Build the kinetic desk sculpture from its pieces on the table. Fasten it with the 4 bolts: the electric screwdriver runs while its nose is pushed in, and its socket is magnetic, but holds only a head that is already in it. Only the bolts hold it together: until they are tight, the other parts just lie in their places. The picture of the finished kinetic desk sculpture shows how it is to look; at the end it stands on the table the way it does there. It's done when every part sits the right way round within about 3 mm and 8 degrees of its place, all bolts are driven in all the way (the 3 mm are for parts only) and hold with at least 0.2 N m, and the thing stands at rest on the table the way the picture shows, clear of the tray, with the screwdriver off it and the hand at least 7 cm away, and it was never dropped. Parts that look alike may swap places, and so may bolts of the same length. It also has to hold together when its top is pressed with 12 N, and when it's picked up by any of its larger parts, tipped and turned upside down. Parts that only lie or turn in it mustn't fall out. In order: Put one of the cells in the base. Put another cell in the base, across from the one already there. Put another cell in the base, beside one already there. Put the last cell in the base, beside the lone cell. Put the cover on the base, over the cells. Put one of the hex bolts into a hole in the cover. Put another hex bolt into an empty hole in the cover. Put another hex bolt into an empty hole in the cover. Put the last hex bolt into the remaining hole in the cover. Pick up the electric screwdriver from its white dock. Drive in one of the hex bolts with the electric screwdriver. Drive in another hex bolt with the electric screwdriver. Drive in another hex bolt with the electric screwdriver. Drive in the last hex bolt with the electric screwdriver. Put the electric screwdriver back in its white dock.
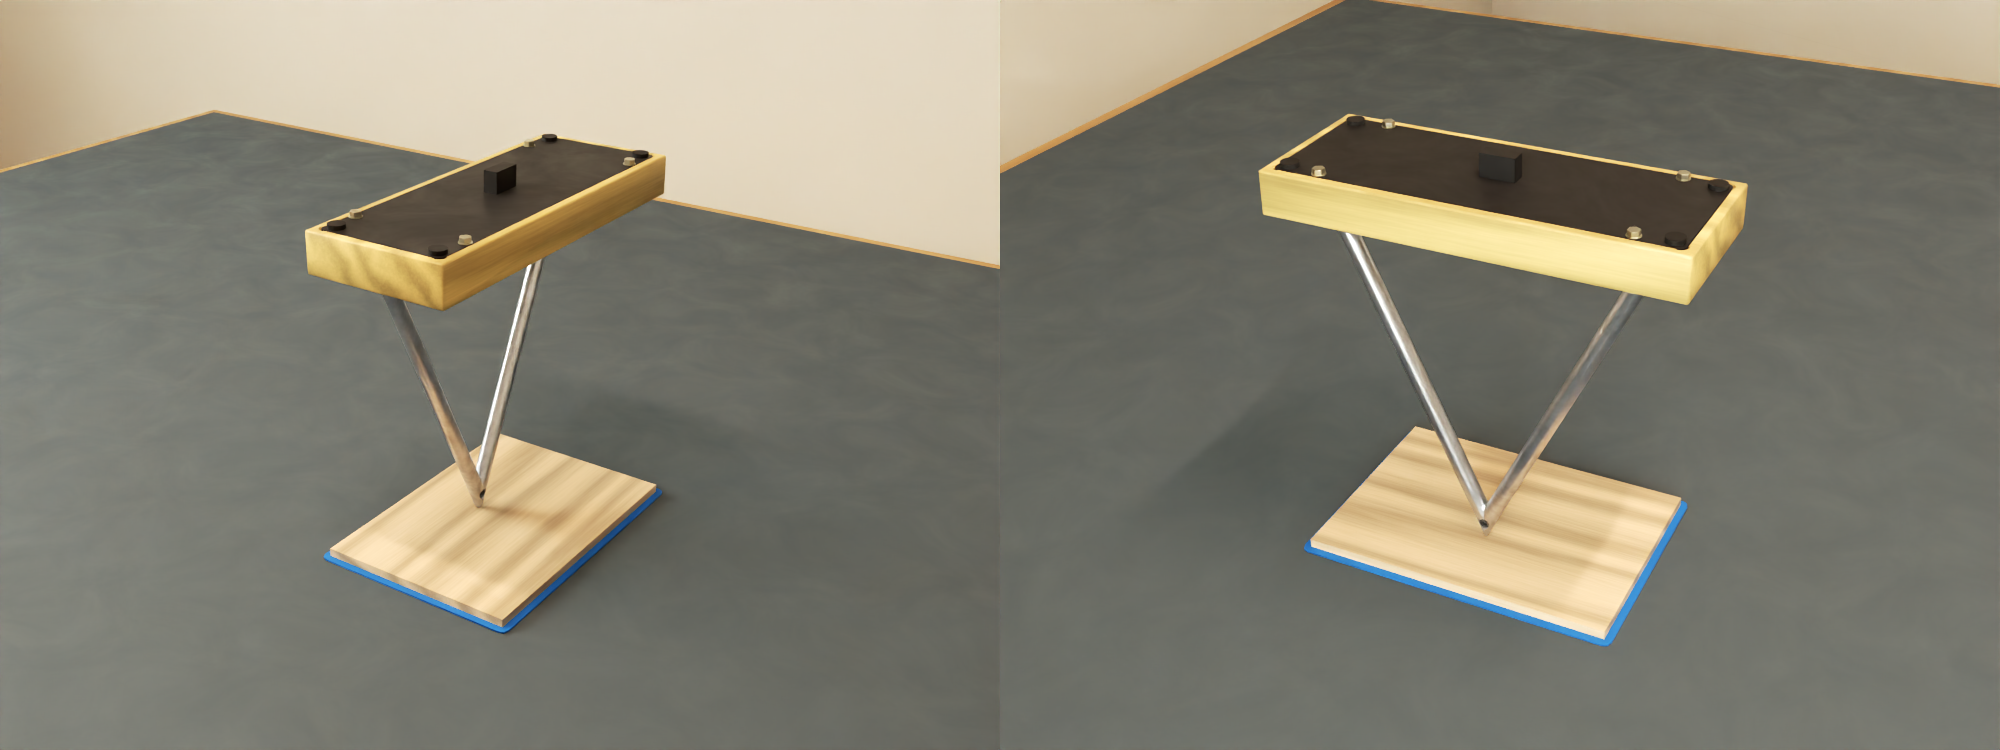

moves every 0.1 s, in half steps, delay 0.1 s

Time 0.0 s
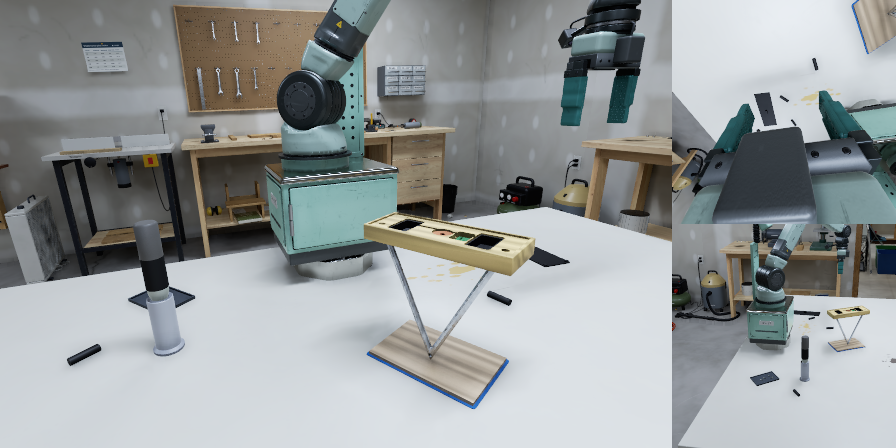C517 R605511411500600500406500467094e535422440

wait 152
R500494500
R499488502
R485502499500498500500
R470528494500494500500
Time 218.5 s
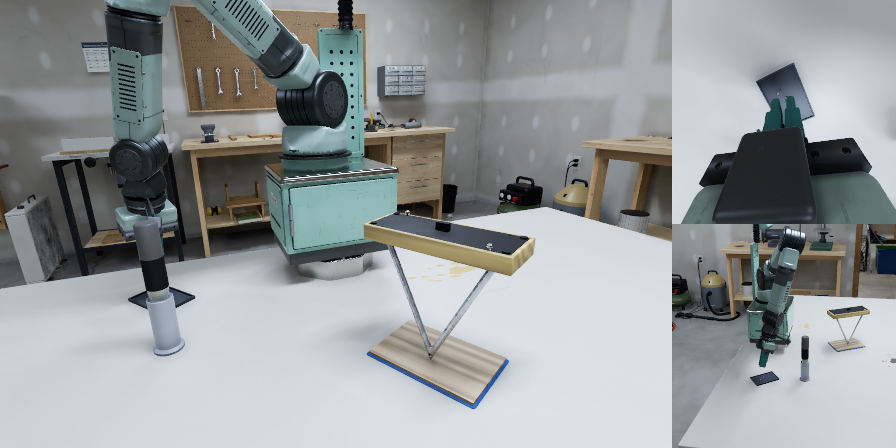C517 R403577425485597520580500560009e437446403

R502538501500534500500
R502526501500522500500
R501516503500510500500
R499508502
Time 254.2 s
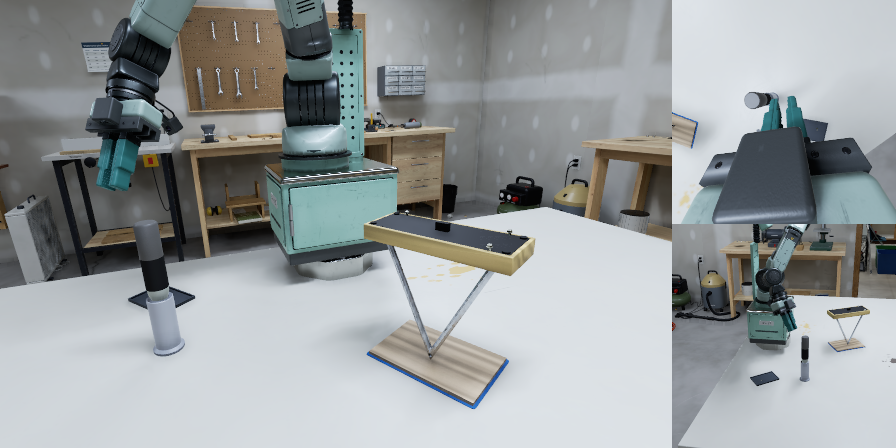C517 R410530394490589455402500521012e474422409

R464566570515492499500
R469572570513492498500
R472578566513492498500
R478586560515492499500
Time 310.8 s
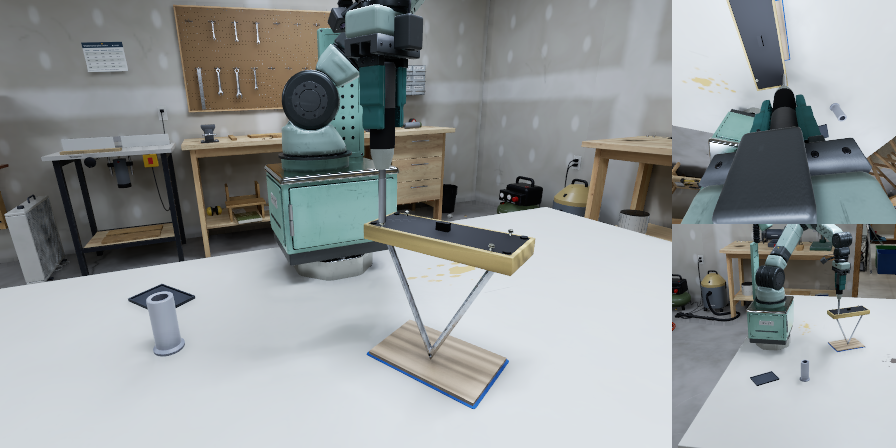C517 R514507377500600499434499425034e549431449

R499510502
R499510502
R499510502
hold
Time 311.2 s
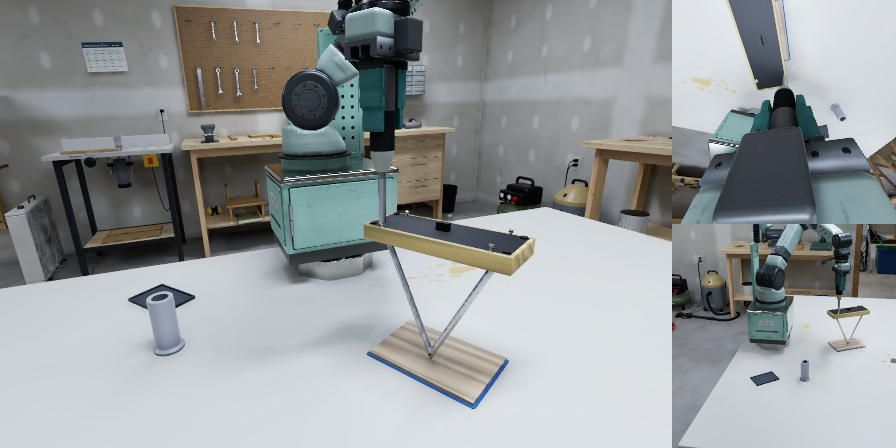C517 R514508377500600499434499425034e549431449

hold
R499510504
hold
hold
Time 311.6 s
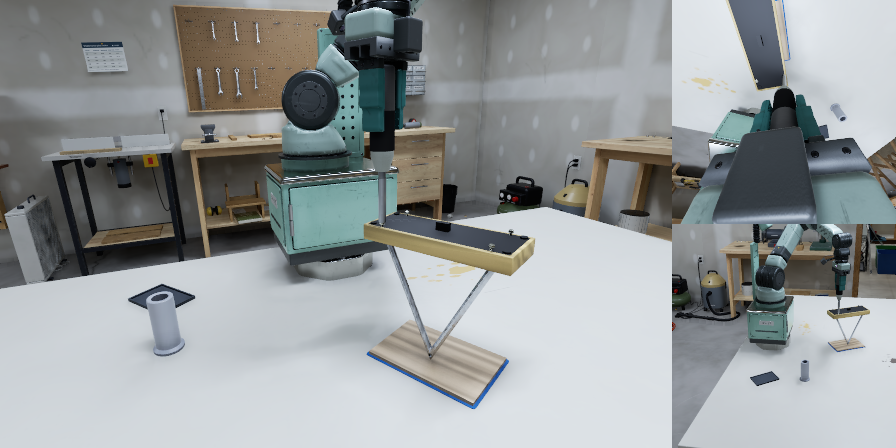C517 R514508377500600499434499425034e549431449

R499512504
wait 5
R501514503
hold
hold
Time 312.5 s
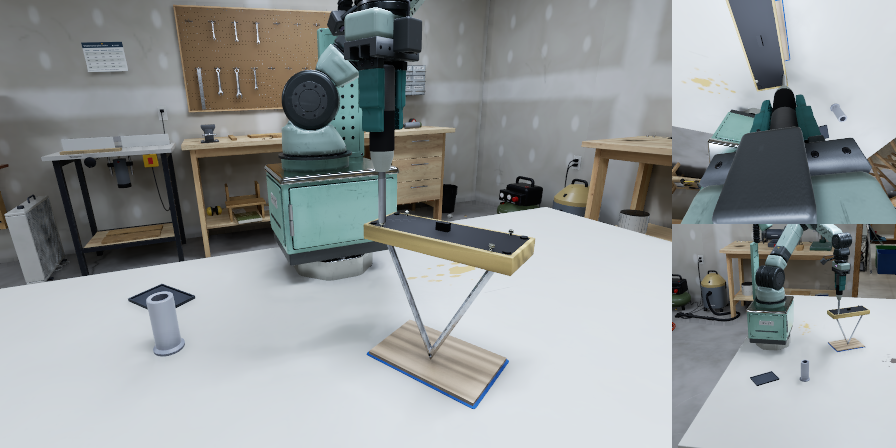C517 R514508377500600499434499425034e549432449

R499498502
hold
hold
hold
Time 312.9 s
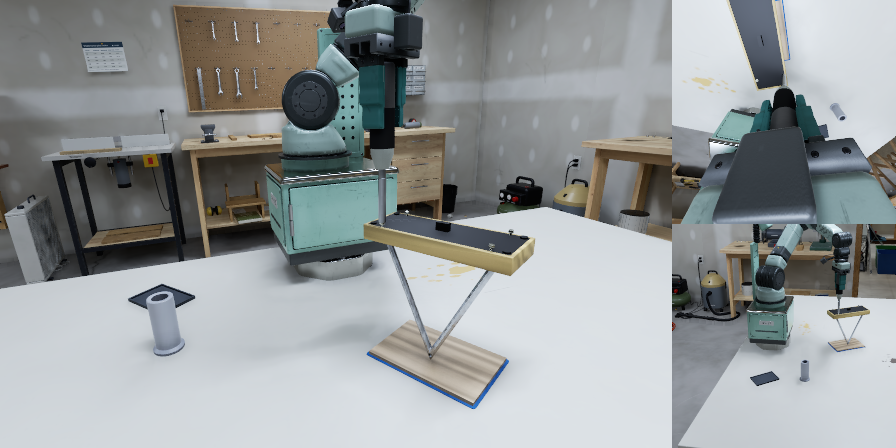C517 R514507377500600499434499425034e549431450

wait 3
R499506504
R501508504
R501508503
hold
hold
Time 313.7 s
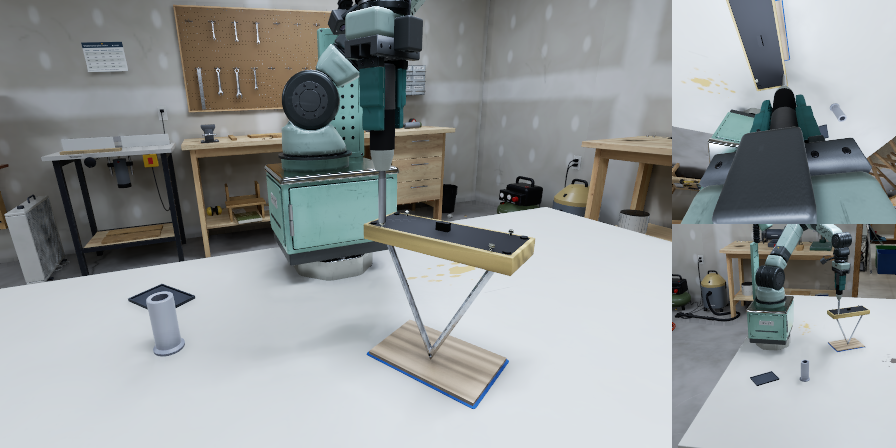C517 R514508377499600499434499425034e550432450

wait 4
R499508502
hold
R499508502
hold
hold
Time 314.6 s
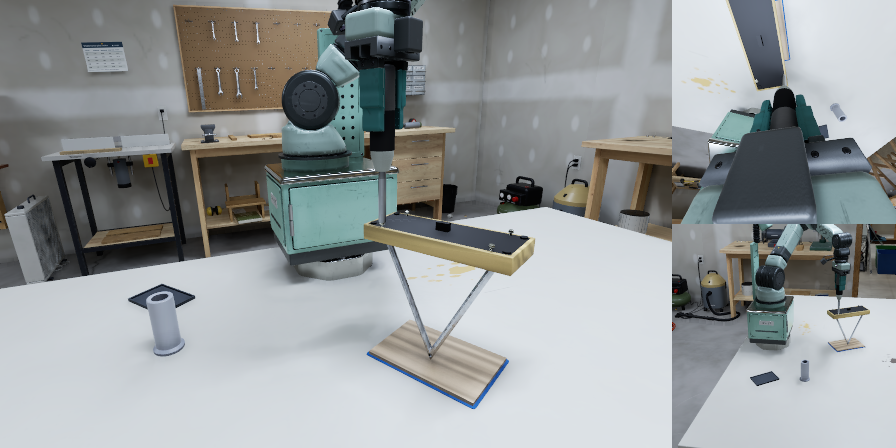C517 R514508377500600499434499425034e550432449

hold
hold
hold
hold
hold
R499508504
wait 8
R499510502
hold
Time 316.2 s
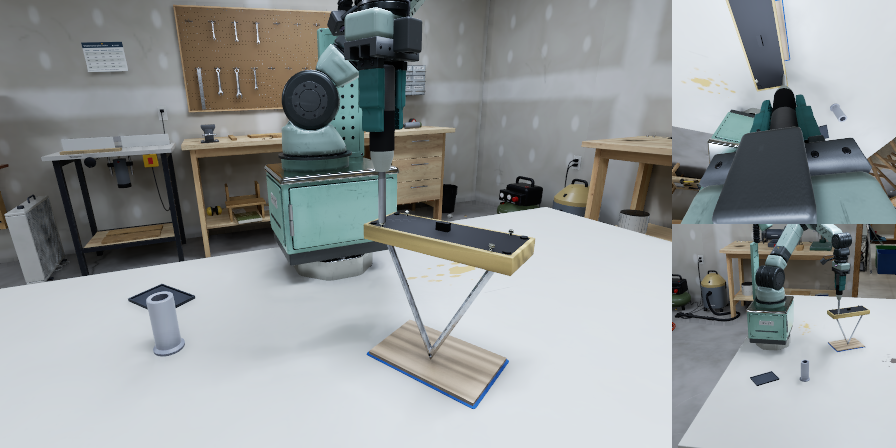C517 R514508377500600499434499425034e549431449

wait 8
R501508503
hold
hold
hold
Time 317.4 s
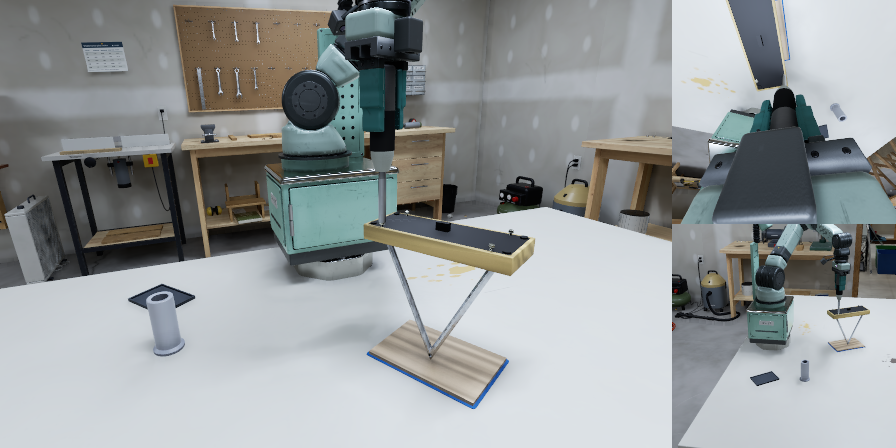C517 R514508377499600499434499425034e550432450

hold
hold
hold
hold
R499510502
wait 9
R501508503
hold
hold
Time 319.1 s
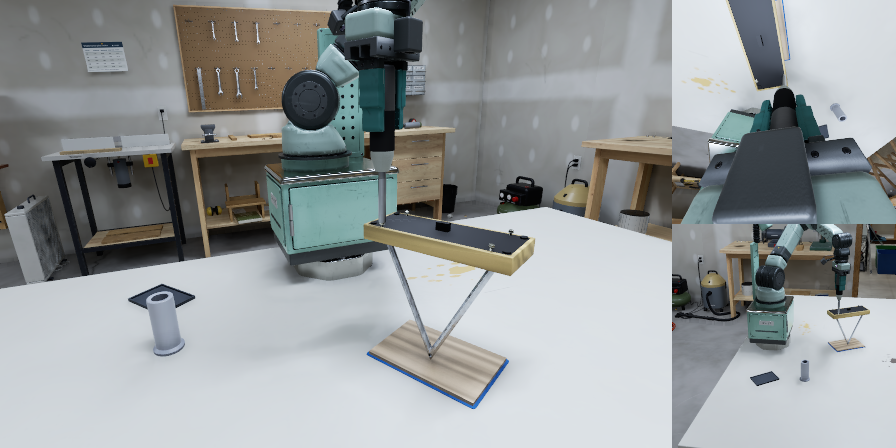C517 R514508377499600499434499425034e550432449

hold
hold
hold
hold
hold
R499510502
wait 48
R501510503
hold
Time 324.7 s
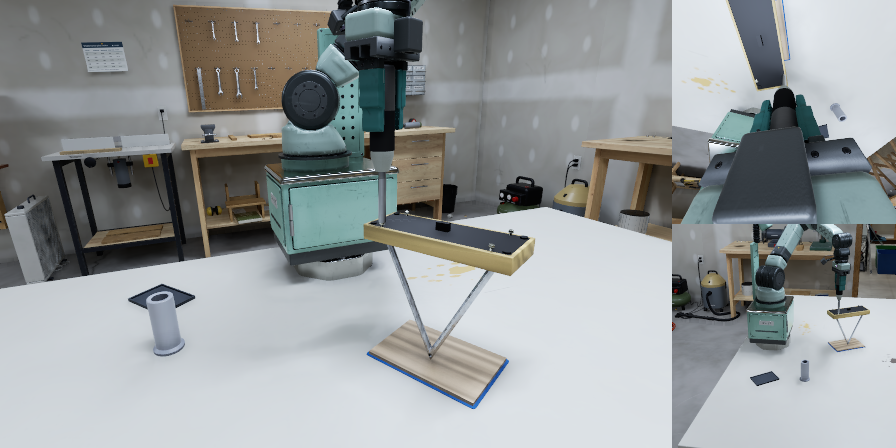C517 R514508377499600499434499425034e550432449

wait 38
R501510504
hold
R501510504
R501510504
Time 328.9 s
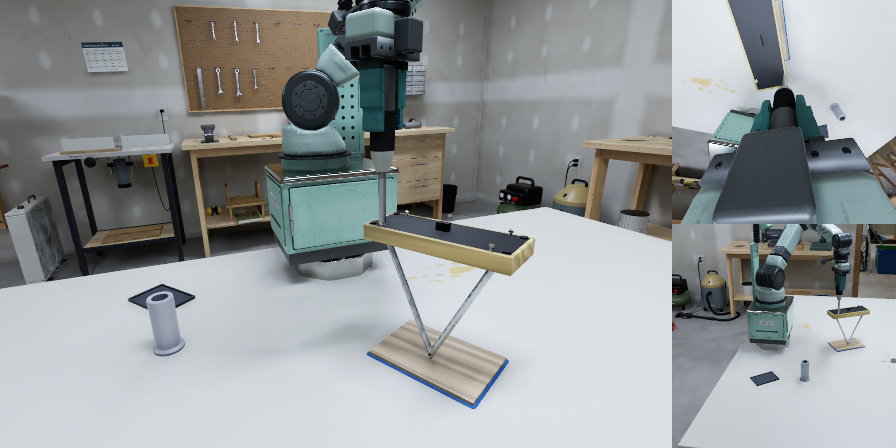C517 R514508378499600499434499425034e550432450

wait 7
R501510504
R500510506
hold
hold
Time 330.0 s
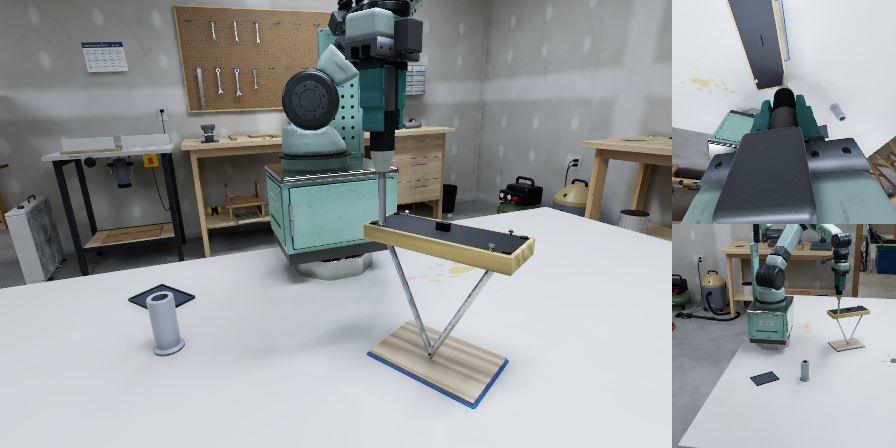C517 R514508378499600498434498425034e550432450

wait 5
R500510506
hold
hold
R500510506
hold
hold
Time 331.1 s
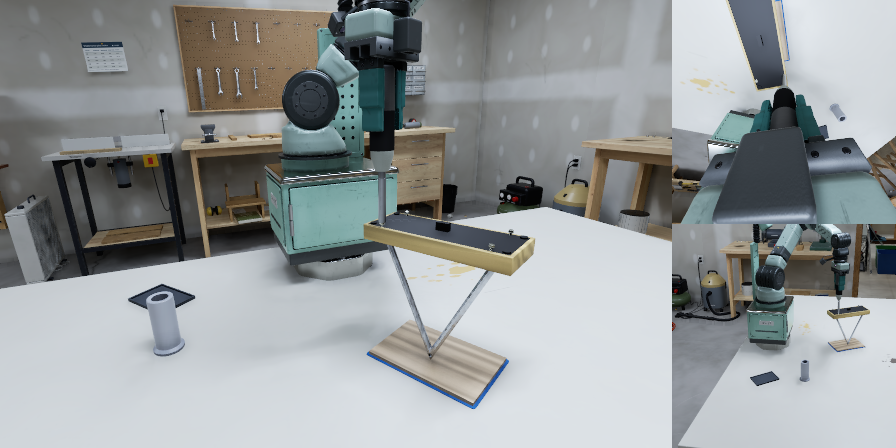C517 R514508378500600498434498425034e550431451

hold
hold
hold
R502510507
R501510509
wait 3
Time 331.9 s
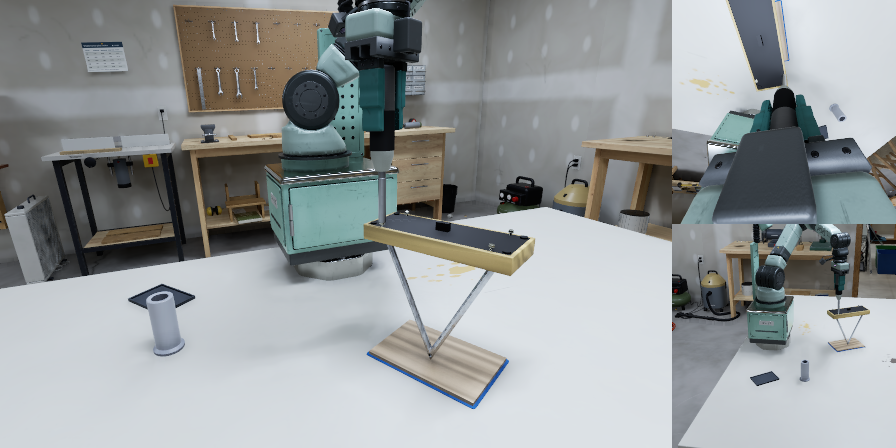C517 R514508378499600497434497425034e550432451

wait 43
R501510504
hold
R501508503
R501506503
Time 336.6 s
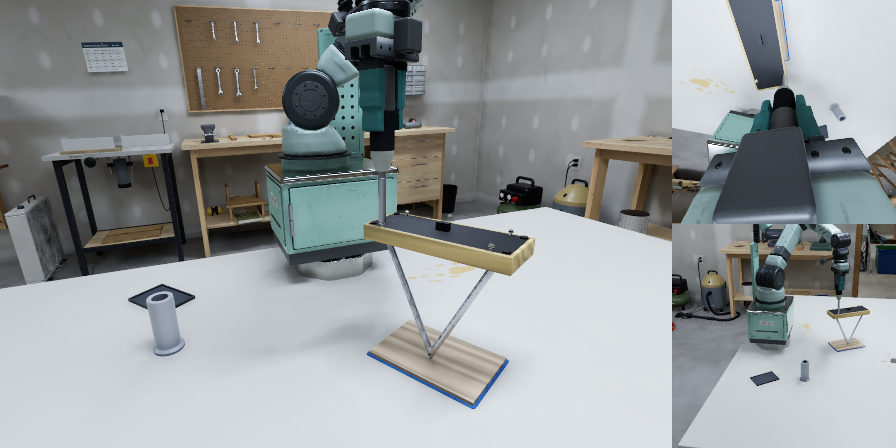C517 R514508378499600498434498425034e550432451

R502502501
R501496503
R499492502
R501490503
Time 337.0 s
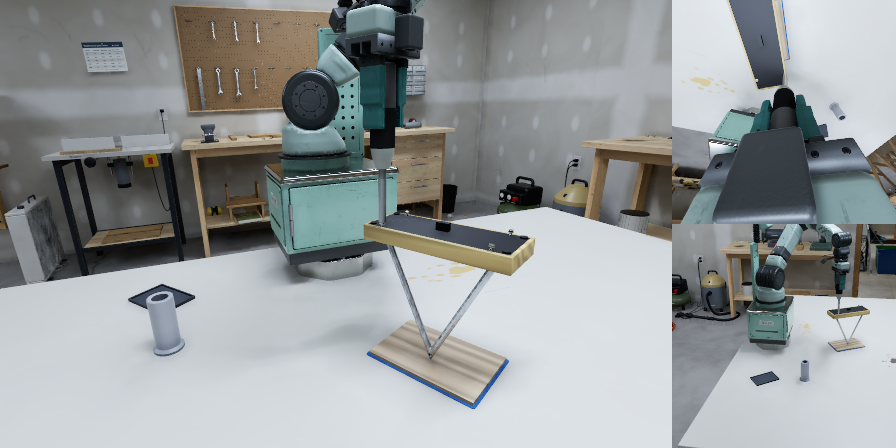C517 R514507378499600500434499425034e550431450

R503486499
R503482497
R504484495
R506488494
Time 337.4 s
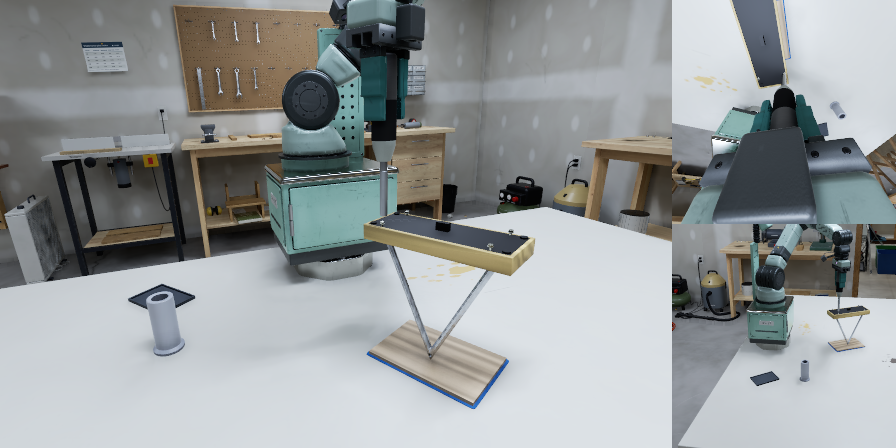C517 R515504377499600500434499425034e549431451

R506492494
hold
R501496498
hold
